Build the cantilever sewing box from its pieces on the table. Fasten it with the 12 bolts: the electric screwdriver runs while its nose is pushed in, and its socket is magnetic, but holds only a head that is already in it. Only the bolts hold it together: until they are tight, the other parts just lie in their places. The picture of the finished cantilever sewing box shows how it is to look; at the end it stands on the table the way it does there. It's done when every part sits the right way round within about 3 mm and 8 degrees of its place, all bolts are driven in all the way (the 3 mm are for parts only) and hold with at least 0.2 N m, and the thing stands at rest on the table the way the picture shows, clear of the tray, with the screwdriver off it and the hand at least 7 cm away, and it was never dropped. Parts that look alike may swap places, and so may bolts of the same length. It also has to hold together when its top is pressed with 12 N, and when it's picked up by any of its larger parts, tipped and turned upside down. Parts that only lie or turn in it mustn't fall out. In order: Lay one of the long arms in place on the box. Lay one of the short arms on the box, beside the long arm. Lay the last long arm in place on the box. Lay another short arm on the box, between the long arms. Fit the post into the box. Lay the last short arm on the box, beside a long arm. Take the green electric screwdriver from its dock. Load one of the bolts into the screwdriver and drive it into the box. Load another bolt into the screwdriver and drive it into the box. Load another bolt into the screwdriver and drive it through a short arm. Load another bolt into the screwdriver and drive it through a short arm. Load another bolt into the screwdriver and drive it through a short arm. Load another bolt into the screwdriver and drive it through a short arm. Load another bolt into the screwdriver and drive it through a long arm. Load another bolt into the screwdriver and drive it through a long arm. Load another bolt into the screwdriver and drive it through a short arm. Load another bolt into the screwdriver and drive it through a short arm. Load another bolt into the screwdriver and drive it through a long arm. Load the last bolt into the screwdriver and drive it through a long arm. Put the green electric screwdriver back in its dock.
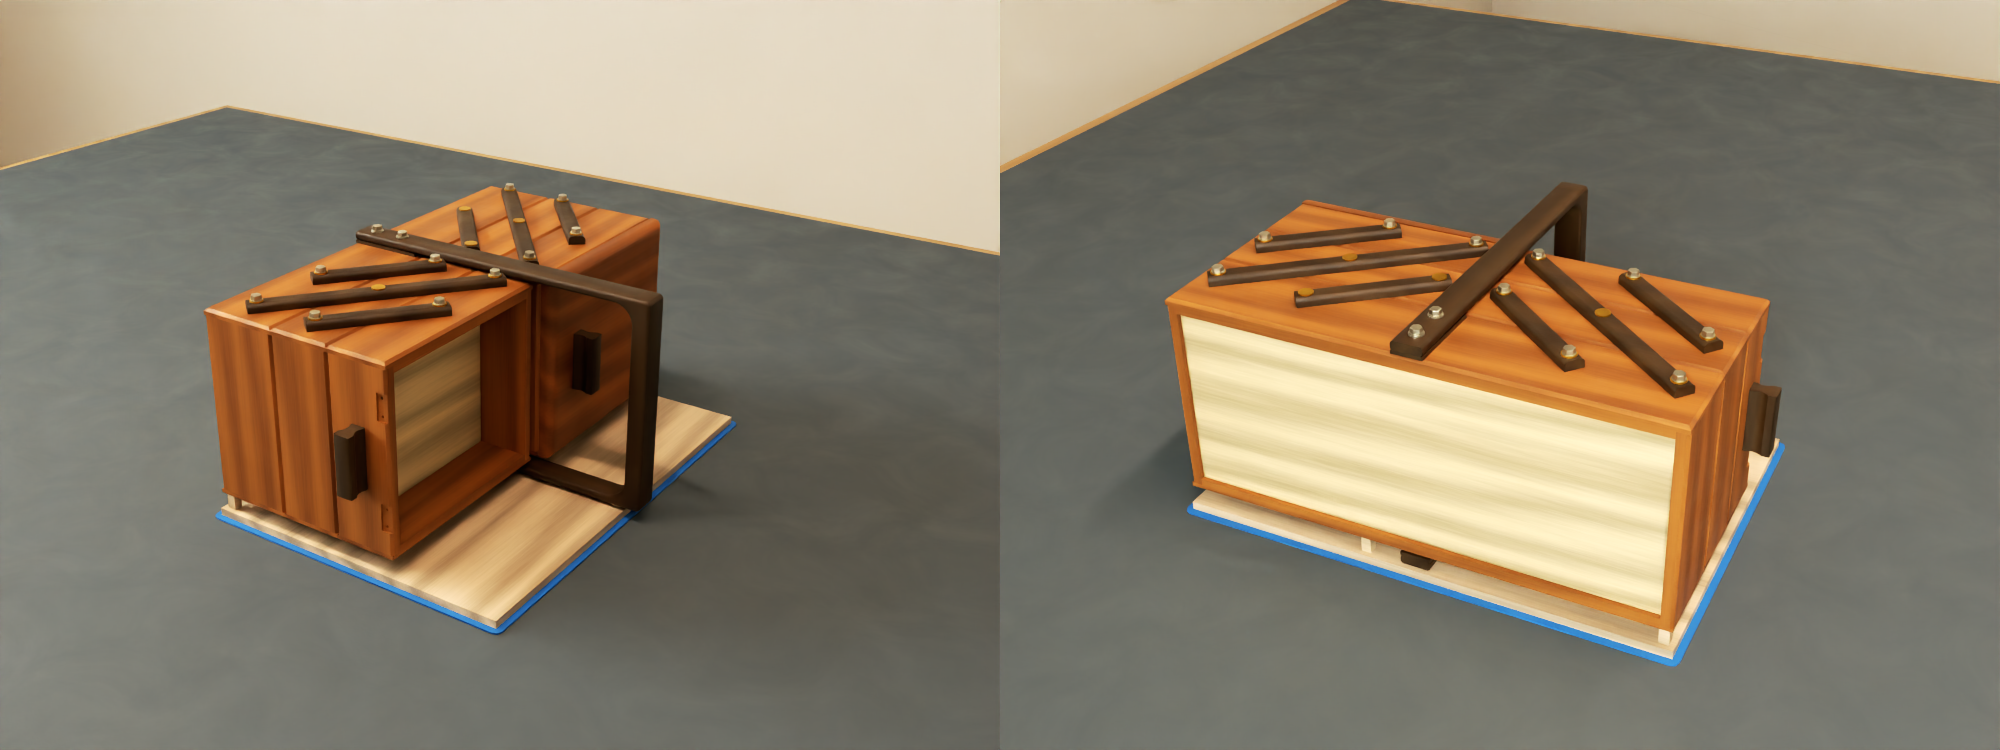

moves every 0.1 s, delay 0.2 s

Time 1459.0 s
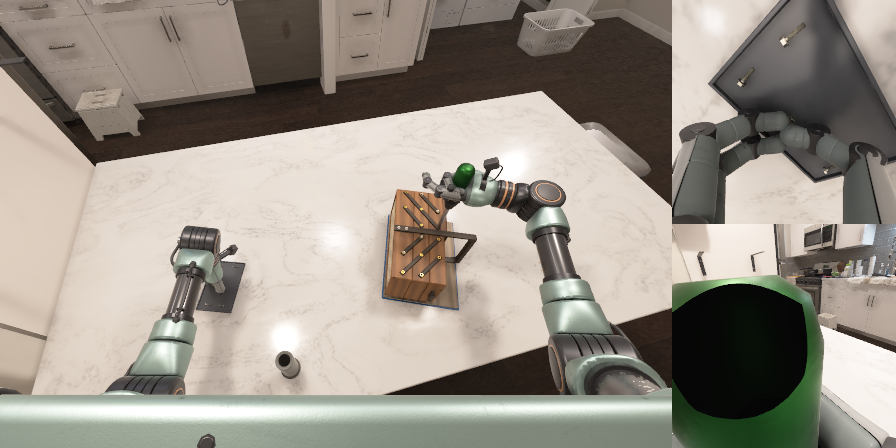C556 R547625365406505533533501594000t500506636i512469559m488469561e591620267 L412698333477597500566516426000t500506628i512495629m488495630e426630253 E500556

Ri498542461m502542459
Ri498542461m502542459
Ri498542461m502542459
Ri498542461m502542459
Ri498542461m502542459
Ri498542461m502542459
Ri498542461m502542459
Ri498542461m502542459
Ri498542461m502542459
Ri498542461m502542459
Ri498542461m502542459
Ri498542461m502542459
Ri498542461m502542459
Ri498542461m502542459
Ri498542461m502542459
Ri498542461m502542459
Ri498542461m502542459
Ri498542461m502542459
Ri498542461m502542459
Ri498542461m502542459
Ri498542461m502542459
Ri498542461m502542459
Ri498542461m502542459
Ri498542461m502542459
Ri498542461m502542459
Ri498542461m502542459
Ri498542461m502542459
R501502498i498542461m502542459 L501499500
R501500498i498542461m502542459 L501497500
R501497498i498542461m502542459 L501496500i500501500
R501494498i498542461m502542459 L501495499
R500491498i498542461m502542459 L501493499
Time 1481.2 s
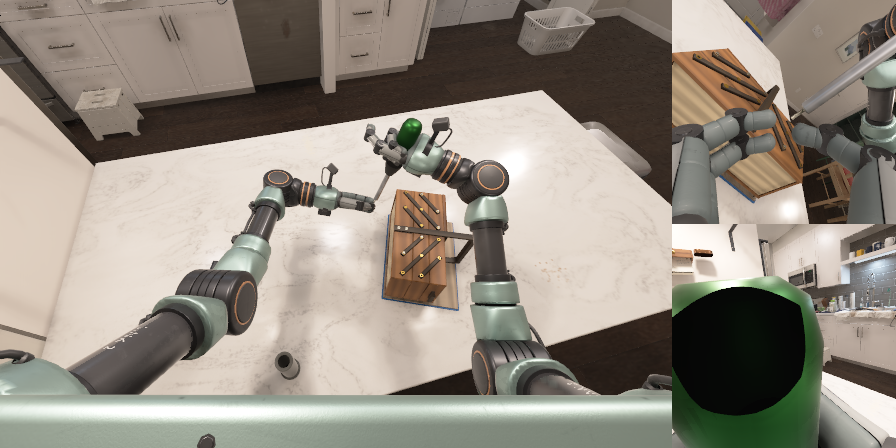C557 R513595368411484544543507590000t500507636i512469559m488469561e564627265 L520643359598517490505427432013t500515629i512485631m488485631e452613288 E500556

R506495508500501498500i498542461m502542459 L482505496500501503500
R511505519499502496500i498542461m502542459 L477507492500502507500i500501500m500501500
R516513527498503494500i498542461m502542459 L470510489501502511500
R520516531499504493500i498542461m502542459 L465513486501502514500t500499500
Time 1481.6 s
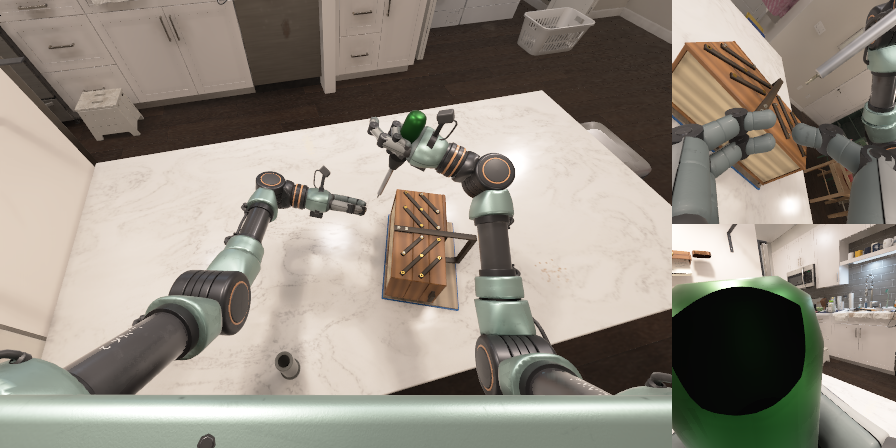C557 R515593371412485545544506589000t500507636i512469559m488469561e566626267 L514645359597520489507427432013t500515629i512485631m488485631e449613288 E500556

R524519534499506493500i498542461m502542459 L461514482501502517500
R525520537498506493500i498542461m502542459 L458514481501502518500t500499500
R525520535497506493500t500508497i498542461m502542459 L457515480500501518500i500501500m500501500
R522519530497506492500i498542461m502542459 L458515480500500518500
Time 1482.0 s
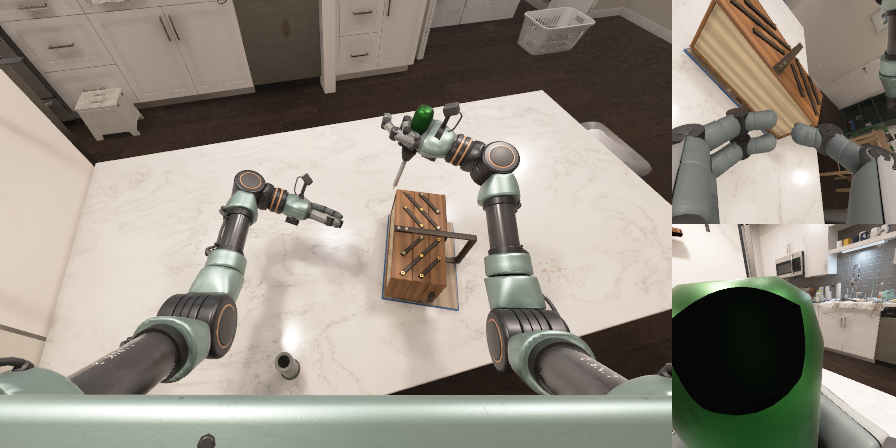C557 R524602386414494550550504586000t500507636i512469559m488469561e571621276 L499652352590542487521432430011t500515629i512486631m488486631e443619281 E500556

R515523520498505493500i498542461m502542459 L457515479501500518500t500498499i500502499m500502499
R507526509i498542461m502542459 L456513479501500518500t500501500i500501500m500501500
R501524501499501498500i498542461m502542459 L458512478501500518500t500499500
R500518499i498542461m502542459 L459512478501500518500t500501500
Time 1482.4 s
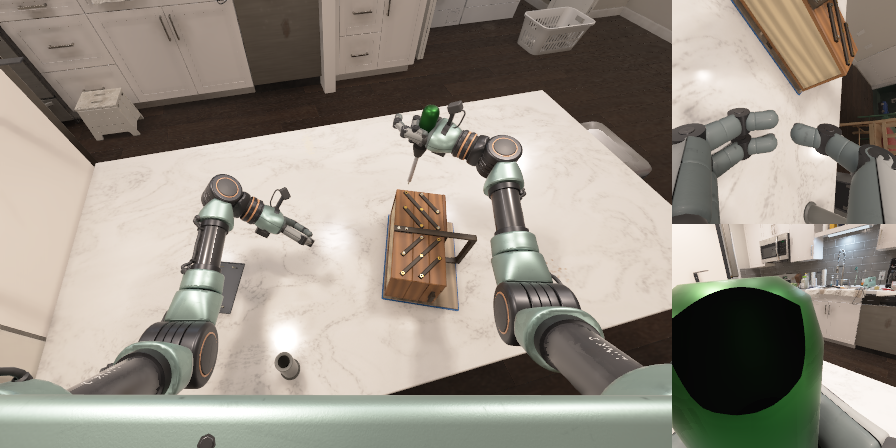C557 R533612397417502556556501583000t500506637i512469559m488469561e573615284 L480660344575564487539440430009t500514629i512488631m488487630e436625271 E500556

R500510498i498542461m502542459 L460513479500500518500t500498499i500502499m500501499
Rt500509495i498542461m502542459 L458514479500500519500t500500501i500501500m500501500
Ri498542461m502542459 L459513479501499518500t500498499i500502499m500502499
Ri498542461m502542459 L459512479501499519500t500496499i500503499m500503499
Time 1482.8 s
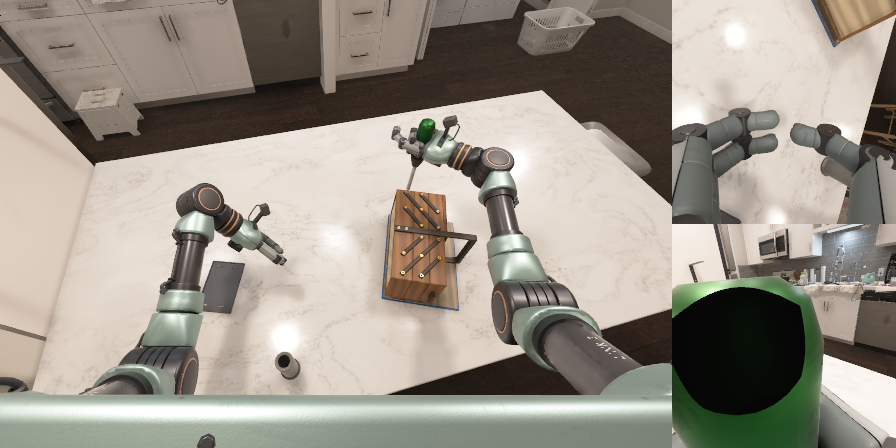C557 R533620398417502556556501583000t500506637i512469559m488469561e573615285 L462667335555583488554454430008t500514629i512488630m488488630e430628262 E500556

Ri498542461m502542459 L459512478501499520500t500494497i500505498m500505498
Ri498542461m502542459 L460513478501499521500t500500501i500499501m500500501
Ri498542461m502542459 L460513479501498521500i500498501
Ri498542461m502542459 L460513480501498522500
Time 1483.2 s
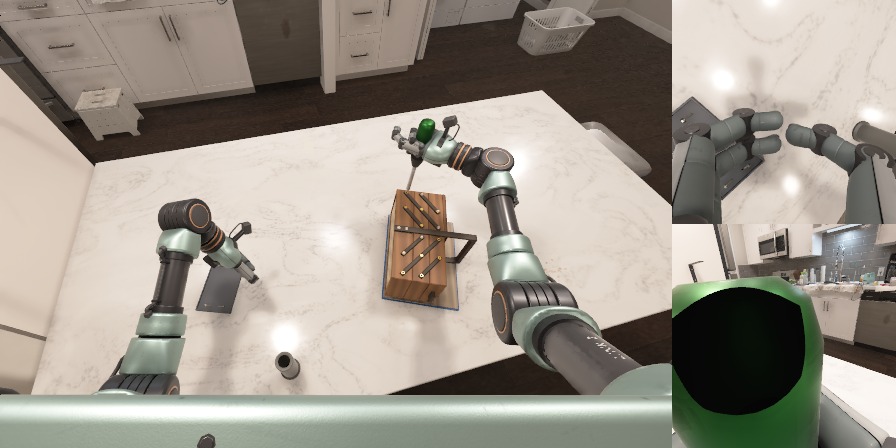C557 R533620398417503556556501583000t500506636i512469559m488469561e573615285 L444673326529595491566473430001t500509627i512492629m488491629e424630253 E500556

Ri498542461m502542459 L462516482501498521500
Ri498542461m502542459 L467519484501499518500m500499500
Ri498542461m502542459 L476524487501499513500
Ri498542461m502542459 L486527489500500508500
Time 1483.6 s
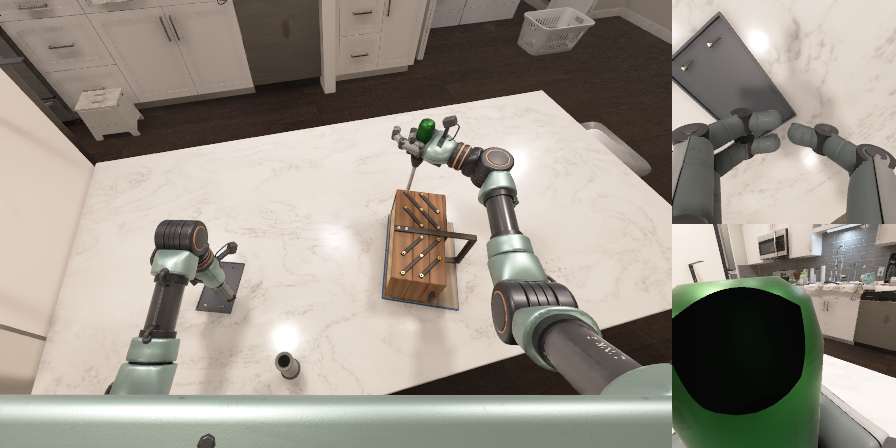C557 R533620398417503556556501583000t500506636i512469559m488469561e573615285 L426681319499600492573495432005t500512629i512489630m488490631e422631243 E500556

Ri498542461m502542459 L494524494500500504500
Ri498542461m502542459 L498518498
Ri498542461m502542459 L499510499
Ri498542461m502542459
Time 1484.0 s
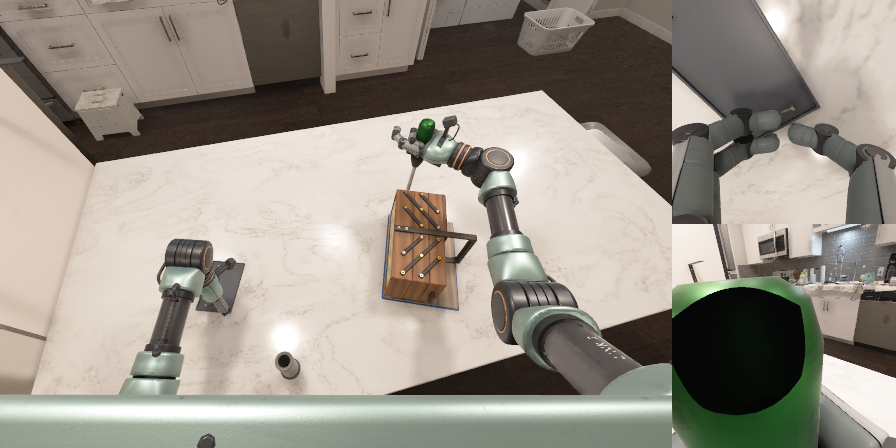C557 R533620398417503556556501583000t500506636i512469559m488469561e573615285 L421692315489599493574503433006t500512629i512489630m488489631e424632239 E500556

Ri498542461m502542459
Ri498542461m502542459
Ri498542461m502542459
Ri498542461m502542459
Ri498542461m502542459
Ri498542461m502542459
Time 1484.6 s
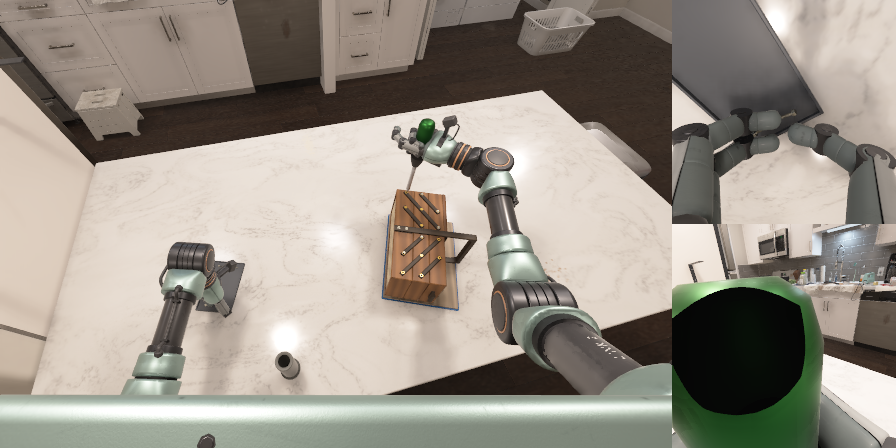C557 R533620398417503556556501583000t500506636i512469559m488469561e573615285 L420694315489599493574503433006t500512629i512489630m488489631e424632238 E500556

Ri498542461m502542459
Ri498542461m502542459
Ri498542461m502542459
Ri498542461m502542459
Ri498542461m502542459
Ri498542461m502542459
Ri498542461m502542459
Ri498542461m502542459
Ri498542461m502542459
Ri498542461m502542459
Ri498542461m502542459
Ri498542461m502542459
Ri498542461m502542459
Ri498542461m502542459
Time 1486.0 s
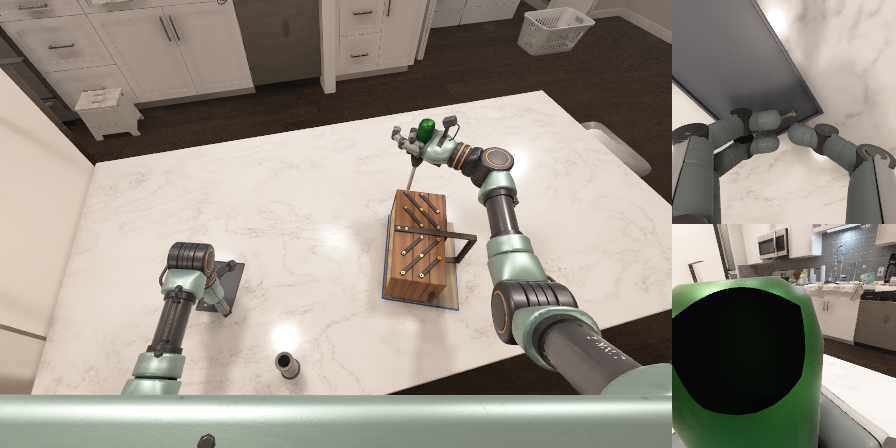C557 R533620398417503556556501583000t500506636i512469559m488469561e573615285 L420694315489599493574503433006t500512629i512489630m488489631e424632238 E500556

Ri498542461m502542459
R499498499i498542461m502542459
R499499499i498542461m502542459
R499500499i498542461m502542459
Ri498542461m502542459
R499499499i498542461m502542459
R499499499i498542461m502542459
R499500499i498542461m502542459
